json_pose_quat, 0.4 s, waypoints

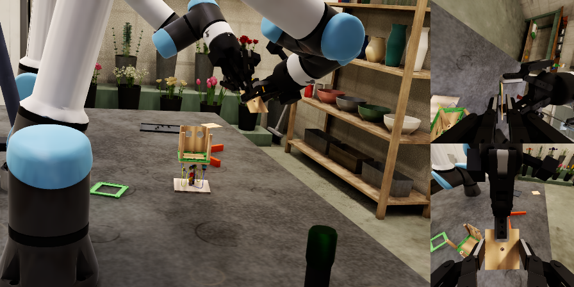R 523 -49 239, -28 79 -55, 94 34 0, 55. L 508 -11 251, 27 -72 -63, 24 -59 77, 12. Camera 67 -1169 439, 30 92 -26, 95 -28 10
{"right": {"position": [0.523, -0.049, 0.239], "rotation": [0.389, -0.506, -0.719, -0.275], "gripper": 0.055}, "left": {"position": [0.508, -0.011, 0.251], "rotation": [0.421, 0.888, 0.169, 0.071], "gripper": 0.012}}

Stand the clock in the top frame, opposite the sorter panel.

{"right": {"gripper": 0.050}, "left": {"position": [0.510, -0.014, 0.249], "rotation": [0.423, 0.888, 0.169, 0.072]}}
